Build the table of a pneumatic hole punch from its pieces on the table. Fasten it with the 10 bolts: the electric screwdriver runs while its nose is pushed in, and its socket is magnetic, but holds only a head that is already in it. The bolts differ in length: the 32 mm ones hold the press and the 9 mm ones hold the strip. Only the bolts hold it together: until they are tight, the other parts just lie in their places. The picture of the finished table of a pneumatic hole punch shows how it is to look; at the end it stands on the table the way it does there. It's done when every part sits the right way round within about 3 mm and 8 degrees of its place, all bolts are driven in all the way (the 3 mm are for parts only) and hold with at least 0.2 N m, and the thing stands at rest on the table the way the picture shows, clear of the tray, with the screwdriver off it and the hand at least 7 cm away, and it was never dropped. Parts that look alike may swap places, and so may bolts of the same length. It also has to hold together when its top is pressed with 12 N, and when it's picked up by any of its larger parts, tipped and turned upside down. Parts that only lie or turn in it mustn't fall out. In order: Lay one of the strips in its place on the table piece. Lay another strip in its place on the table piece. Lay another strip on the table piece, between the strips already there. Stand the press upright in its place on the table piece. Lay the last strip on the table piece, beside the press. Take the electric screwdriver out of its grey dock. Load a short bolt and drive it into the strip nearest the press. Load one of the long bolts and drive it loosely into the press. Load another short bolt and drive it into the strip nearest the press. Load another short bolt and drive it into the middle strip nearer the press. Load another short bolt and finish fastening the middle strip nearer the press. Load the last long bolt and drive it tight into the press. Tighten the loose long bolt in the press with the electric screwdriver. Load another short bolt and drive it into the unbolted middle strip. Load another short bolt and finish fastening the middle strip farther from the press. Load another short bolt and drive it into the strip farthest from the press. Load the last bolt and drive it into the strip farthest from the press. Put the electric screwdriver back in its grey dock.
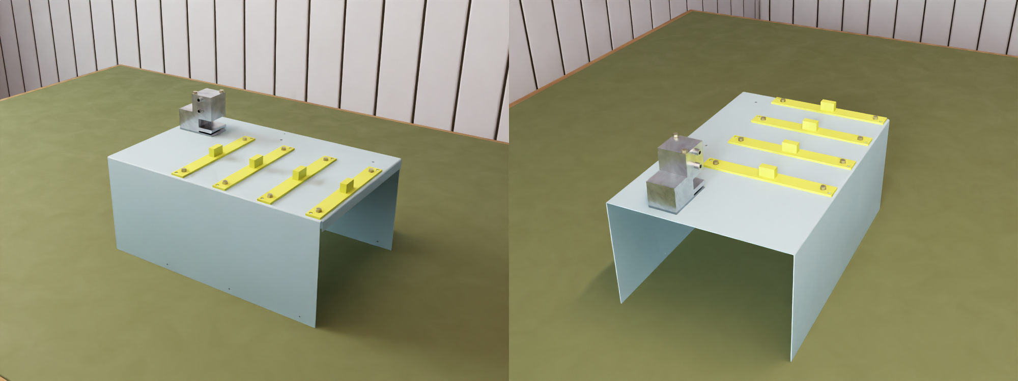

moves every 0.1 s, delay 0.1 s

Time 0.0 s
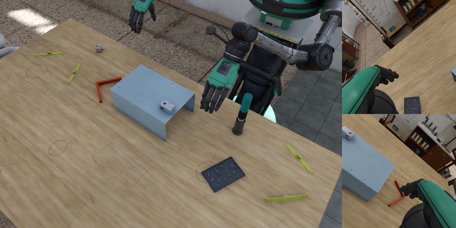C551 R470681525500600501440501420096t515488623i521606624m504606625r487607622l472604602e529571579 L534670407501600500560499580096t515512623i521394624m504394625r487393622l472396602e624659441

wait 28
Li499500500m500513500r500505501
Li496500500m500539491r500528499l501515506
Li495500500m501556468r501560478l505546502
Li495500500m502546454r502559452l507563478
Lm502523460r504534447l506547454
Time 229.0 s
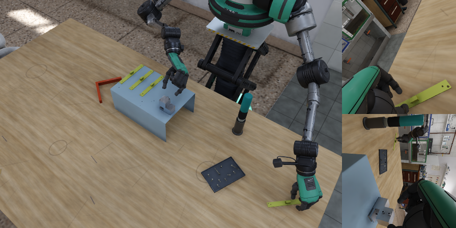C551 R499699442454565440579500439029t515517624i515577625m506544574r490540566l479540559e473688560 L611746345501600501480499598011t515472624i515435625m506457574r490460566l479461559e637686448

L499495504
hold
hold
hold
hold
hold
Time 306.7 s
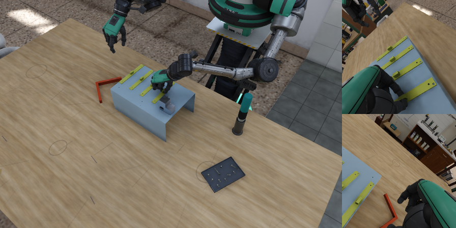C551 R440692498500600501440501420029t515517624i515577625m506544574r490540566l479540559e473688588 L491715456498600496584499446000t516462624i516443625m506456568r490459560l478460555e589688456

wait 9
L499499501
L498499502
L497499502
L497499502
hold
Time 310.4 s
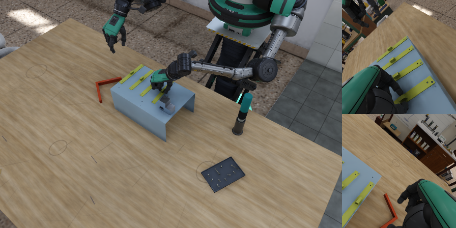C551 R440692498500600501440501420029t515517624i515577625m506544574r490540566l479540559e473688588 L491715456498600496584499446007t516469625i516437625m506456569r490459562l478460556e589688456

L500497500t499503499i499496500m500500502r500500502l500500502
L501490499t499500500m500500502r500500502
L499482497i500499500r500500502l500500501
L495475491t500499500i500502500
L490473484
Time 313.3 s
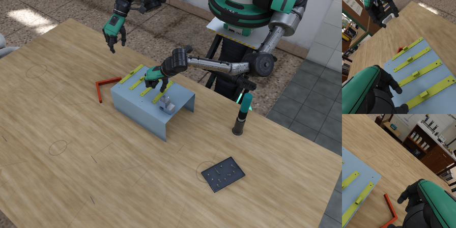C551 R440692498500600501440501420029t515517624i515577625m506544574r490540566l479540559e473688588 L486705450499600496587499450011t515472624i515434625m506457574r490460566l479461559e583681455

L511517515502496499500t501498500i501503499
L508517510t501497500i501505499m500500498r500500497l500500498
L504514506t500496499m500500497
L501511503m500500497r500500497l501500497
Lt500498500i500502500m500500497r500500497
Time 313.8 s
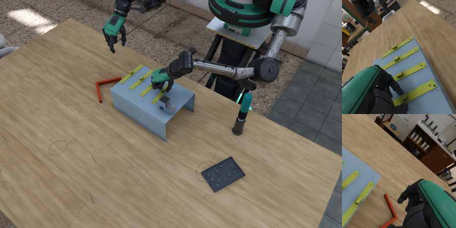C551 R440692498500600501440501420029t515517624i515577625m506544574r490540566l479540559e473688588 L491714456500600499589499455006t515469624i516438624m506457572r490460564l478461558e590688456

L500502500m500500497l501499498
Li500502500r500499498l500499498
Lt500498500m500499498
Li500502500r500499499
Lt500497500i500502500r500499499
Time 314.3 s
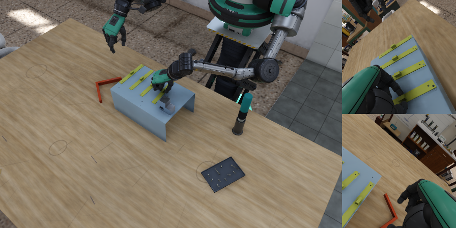C551 R440692498500600501440501420029t515517624i515577625m506544574r490540566l479540559e473688588 L491715456500600499589499455003t515466624i516441624m506456568r490459561l479460555e590688456

hold
Lt500498500i500502500
Lt500498499i500503499
Lt500498499
L501499500
Lt500498500i500502500
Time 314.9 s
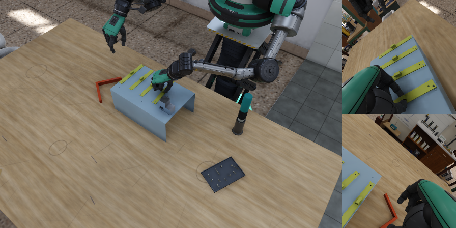C551 R440692498500600501440501420029t515517624i515577625m506544574r490540566l479540559e473688588 L491715456500600499589499455000t515464623i516444624m506456567r490459560l479460554e590688456

hold
L500499501
Lt500497499
Li500503499
hold
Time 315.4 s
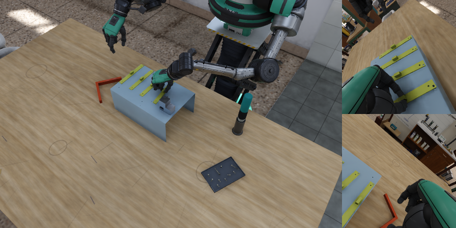C551 R440692498500600501440501420029t515517624i515577625m506544574r490540566l479540559e473688588 L492715457500600499589499455000t515464624i516443625m506456567r490459560l479460554e590688456

hold
L500498499
L500496498
L499493499
L499490500
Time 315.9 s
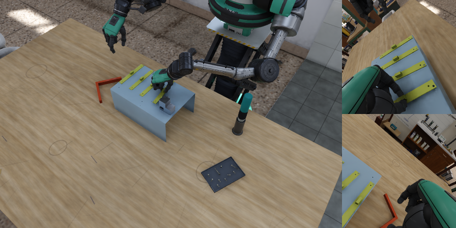C551 R440692498500600501440501420029t515517624i515577625m506544574r490540566l479540559e473688588 L491714456501600499589499455000t515464623i516444625m506456567r490459560l479460554e590688456

L499491500
hold
hold
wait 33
Li501504499
hold
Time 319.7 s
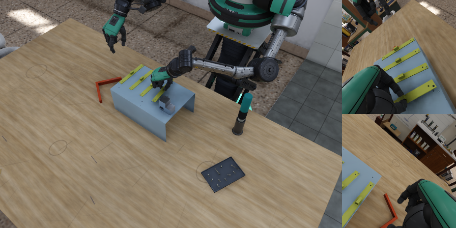C551 R440692498500600501440501420029t515517624i515577625m506544574r490540566l479540559e473688588 L491711456500600499589499455000t515464623i516444625m506456567r490459560l479460554e589687455

hold
Li500503499
hold
hold
hold
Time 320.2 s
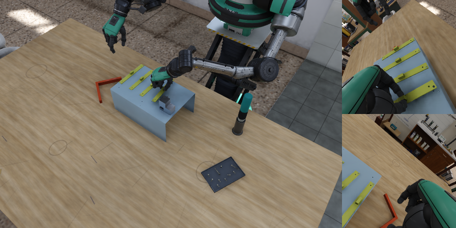C551 R440692498500600501440501420029t515517624i515577625m506544574r490540566l479540559e473688588 L491711456500600499589499455000t515464623i516444625m506456567r490459560l479460554e589687455

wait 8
Lt500497500
hold
hold
Lt500496499
Li500504499
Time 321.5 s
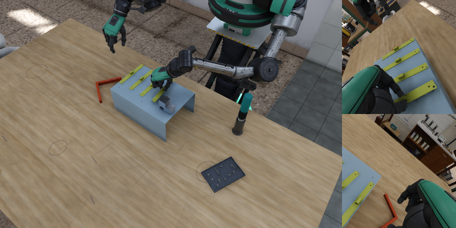C551 R440692498500600501440501420029t515517624i515577625m506544574r490540566l479540559e473688588 L491711456500600499589499455000t515464624i516444625m506456567r490459560l479460554e589687455

hold
Li501504499
hold
hold
hold
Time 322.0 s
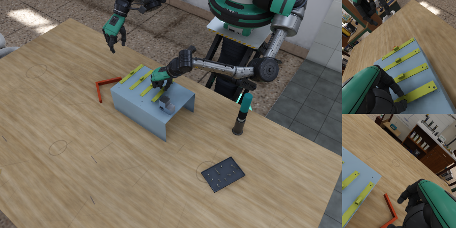C551 R440692498500600501440501420029t515517624i515577625m506544574r490540566l479540559e473688588 L491711456500600499589499455000t515464624i517444625m506456567r490459560l479460554e589687455

hold
Lt501496499
hold
hold
L500501501499501500500
L500502501498504501500
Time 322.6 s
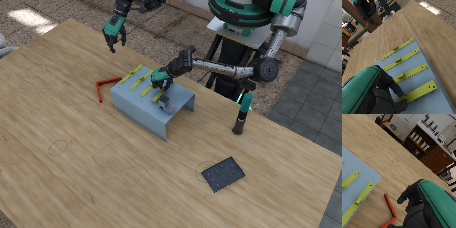C551 R440692498500600501440501420029t515517624i515577625m506544574r490540566l479540559e473688588 L491711456500600499589499455000t515464624i517444625m506456567r490459560l479460554e589687455

L500504501498506501500
L501505501498507501500
L501504502498506501500
L501503501
L501502501
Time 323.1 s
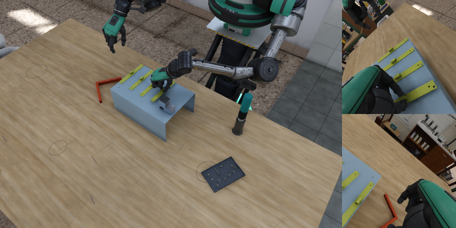C551 R440692498500600501440501420029t515517624i515577625m506544574r490540566l479540559e473688588 L491713457498600495584499446000t515464624i517444625m506456567r490459560l479460554e589687456

L500501501
L499501500
L498500499
hold
L501499501
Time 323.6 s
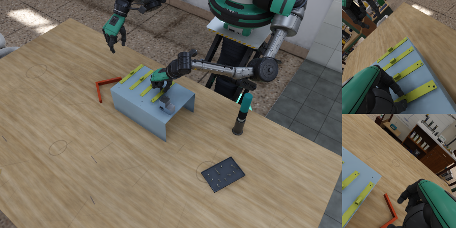C551 R440692498500600501440501420029t515517624i515577625m506544574r490540566l479540559e473688588 L491714456498600495584499446000t515464624i517444625m506456567r490459560l479460554e589687456

L502500500
L502500498
L501500498
L502500501
L501500502
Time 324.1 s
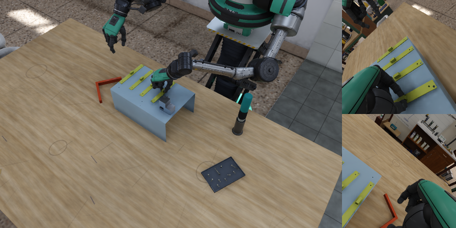C551 R440692498500600501440501420029t515517624i515577625m506544574r490540566l479540559e473688588 L491714456498600495584499446000t515464624i517444625m506456567r490459560l479460554e589687456

L499500501
hold
hold
L499500501
hold
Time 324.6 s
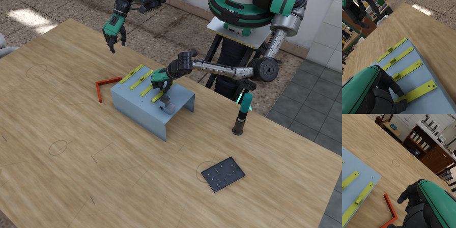C551 R440692498500600501440501420029t515517624i515577625m506544574r490540566l479540559e473688588 L491714456498600495584499446000t515464624i517444625m506456567r490459560l479460554e589688456

hold
hold
hold
hold
hold
hold
hold
hold
hold
hold
hold
hold
Lt501496499
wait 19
L501500500
L502500501
L502500500
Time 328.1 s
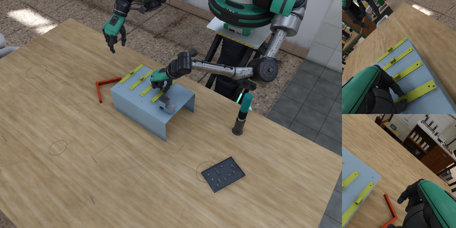C551 R440692498500600501440501420029t515517624i515577625m506544574r490540566l479540559e473688588 L491714457498600495584499446000t516464624i517444625m506456567r490459560l479460554e589688456

hold
L500501500
hold
L499501500
Li500504499
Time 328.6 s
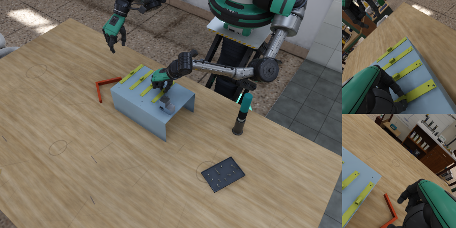C551 R440692498500600501440501420029t515517624i515577625m506544574r490540566l479540559e473688588 L491715457498600495584499446000t516464624i517444625m506456567r490459560l479460554e589688456

L501501500
hold
L501500499
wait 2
L500500500
hold
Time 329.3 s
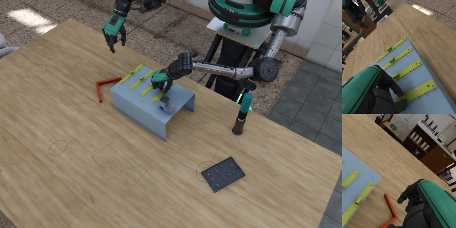C551 R440692498500600501440501420029t515517624i515577625m506544574r490540566l479540559e473688588 L491715457498600495584499446000t515463624i516444625m506456567r490459560l479460554e589688456

hold
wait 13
Li501505498
hold
hold
Lt500497499
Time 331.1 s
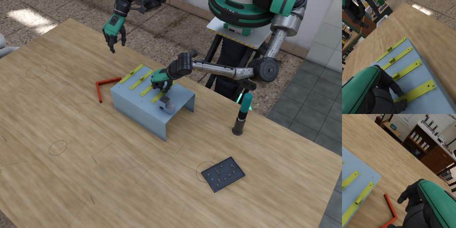C551 R440692498500600501440501420029t515517624i515577625m506544574r490540566l479540559e473688588 L491715457498600495584499446000t516463624i516444625m506456567r490459560l479460554e589688456

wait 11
Lt501496499
hold
hold
Li500504499
Lt500498500i500502500
Lt500501500i501500500
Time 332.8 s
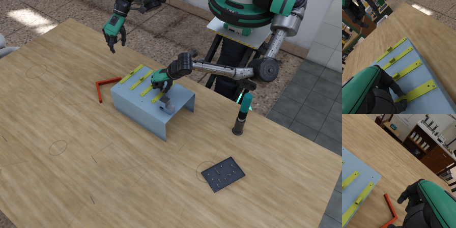C551 R440692498500600501440501420029t515517624i515577625m506544574r490540566l479540559e473688588 L491715457498600495584499446000t515463624i516444625m506456567r490459560l479460554e589688456

Li500499500
L500500500t500502500i500498500
Lt500503500i499498500
Lt500504500i499497500
hold
Lt500502500i500497500m500500502r500500502l500500502
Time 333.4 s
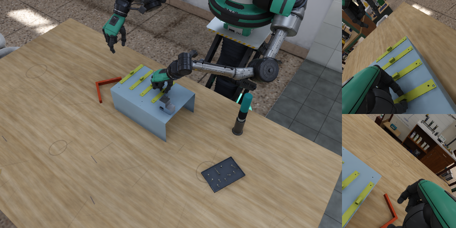C551 R440692498500600501440501420029t515517624i515577625m506544574r490540566l479540559e473688588 L491715456498600495584499446003t515467624i516441625m506456567r490459560l479460554e589688456

Li500497500m500501504r500500503l500501503
Lt500501500l500502503
Lm500501504r500500502l500501503
Lm500500502r500500502
L500495500t500502500i499498500m500500502
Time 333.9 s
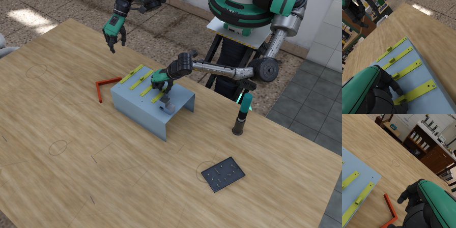C551 R440692498500600501440501420029t515517624i515577625m506544574r490540566l479540559e473688588 L491715457498600495584499446007t515469624i516438625m507457572r490459563l478461558e589688456

L501489500t500501500i500499500r500500502
L498480496t500502500i500498500m500500501r500501501
L495474489i500498500r500501501
L489472482r500501501
L485477476
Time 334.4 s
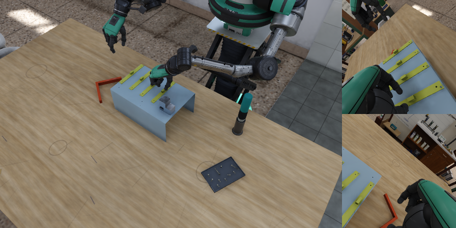C551 R440692498500600501440501420029t515517624i515577625m506544574r490540566l479540559e473688588 L490706454498600495584499446010t515471624i516435625m507457574r490460566l478461559e587684455

L485483477
L489488482
L494492489
hold
hold
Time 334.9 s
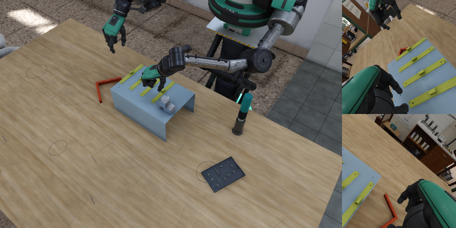C551 R440692498500600501440501420029t515517624i515577625m506544574r490540566l479540559e473688588 L484699445498600495584499446010t515471624i515435625m507457574r490460566l478461559e579674454

hold
hold
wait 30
L500496500
L500491500
L500483500
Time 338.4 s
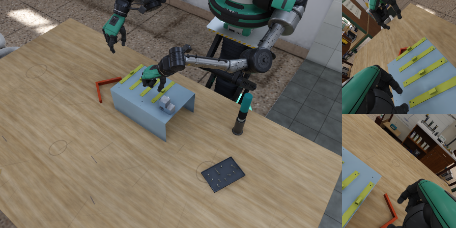C551 R440692498500600501440501420029t515517624i515577625m506544574r490540566l479540559e473688588 L484699445498600495584499446010t515471624i515435625m507457574r490460566l478461559e579674454

L500477500
L500477501
L500482501
L500489500
L500495500
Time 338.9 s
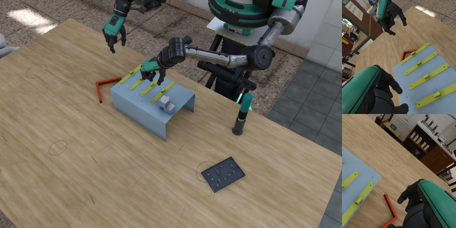C551 R440692498500600501440501420029t515517624i515577625m506544574r490540566l479540559e473688588 L484690445498600495584499446011t515471624i515435625m507457574r490460566l478461559e577669453

hold
hold
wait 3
B499504500
B498512500
B496520500
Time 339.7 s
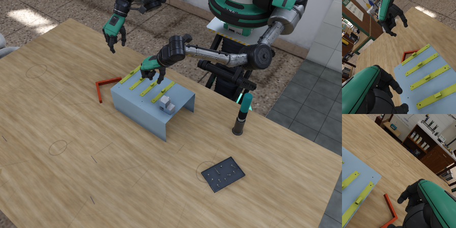C551 R440692498500600501440501420029t515517624i515577625m506544574r490540566l479540559e473688587 L484688445498600495584499446011t515471624i515435625m507457574r490460566l478461559e578669453

B494528500
B492536500
B491544500
B490549500
B489554500
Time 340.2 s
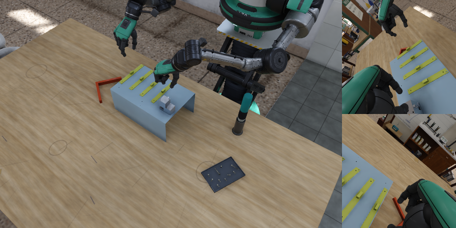C551 R455692491500600501440501420029t515517624i515577625m506544574r490540566l479540559e488688581 L499688438499600495584498446011t515471624i515435625m507457574r490460566l478461559e592669446

B489557500
B488560500
B487562500
B487562500
B488560499
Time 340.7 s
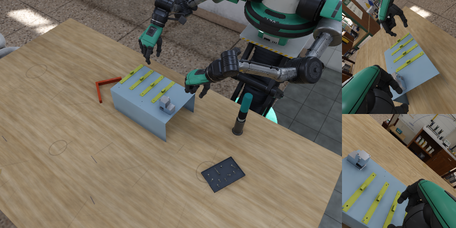C551 R483692478500600501440501420029t515517624i515577625m506544574r490540566l479540559e515688568 L526689425498600495584499446011t515471624i515435625m507457574r490460566l478461559e620669433

B489558499
B489555500
B490550500
B491543500
L499499501 B492536500
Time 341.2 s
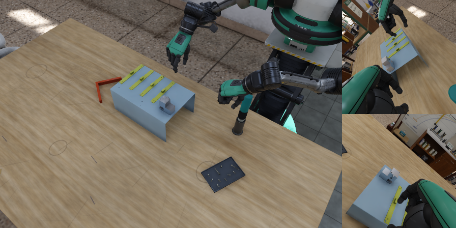C551 R510692466500600501440501420029t515517624i515577625m506544574r490540566l479540559e542688556 L554688412498600495584499446011t515471624i515435625m507457574r490460566l478461559e647669421

B494529500
B496521500
B498513500
hold
hold
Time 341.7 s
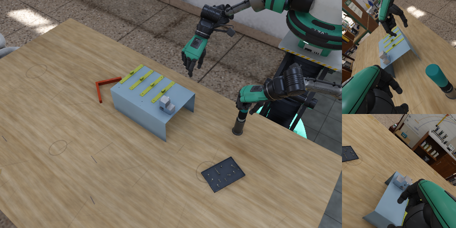C551 R523691460500600501440501420029t515517624i515577625m506544574r490540566l479540559e555688550 L566688406498600495584499446011t515471624i515435625m507457574r490460566l478461559e659669415

hold
hold
hold
hold
hold
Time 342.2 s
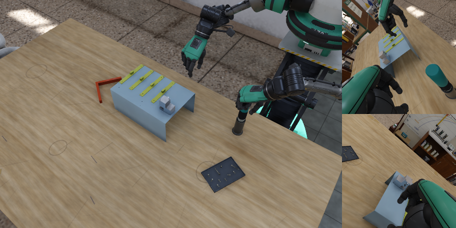C551 R523692460500600501440501420029t515517624i515577625m506544574r490540566l479540559e555688550 L566688407498600495584499446011t515471624i515435625m507457574r490460566l478461559e659669415

hold
hold
hold
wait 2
Rt500498501i500503501m500500503
Rt500490501i502512501m499503518r500499510l501498503
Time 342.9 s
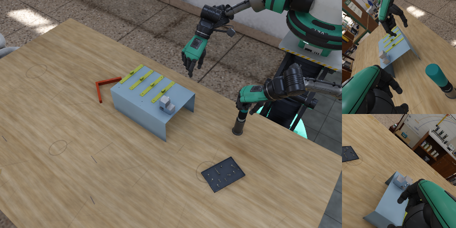C551 R523692460500600501440501420029t515517624i515577625m506544574r490540566l479540559e555688550 L566688407498600495584499446011t515471624i515435625m507457574r490460566l478461559e659669415

Rt500481501i504518501m498516538r499504532l502496521
Rt500476499i505523499m498548546r497535553l498518544
Rt500481498i504515499m499558532r495562545l491553543
Ri503510498m500545512r498555523l490564522
Rm500522500r502537502l495543501
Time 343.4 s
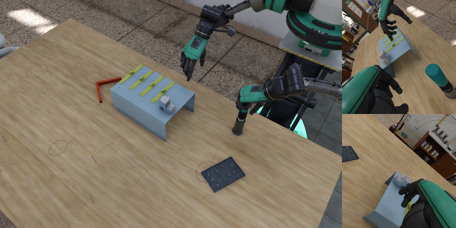C551 R523692460500600501440501420076t515495625i519599626m504572621r487555612l479544594e555688550 L566688407498600495584499446011t515471624i515435625m507457574r490460566l478461559e659669415

Rl501517495
Rr501507498l501508496
Rl500507496
hold
hold
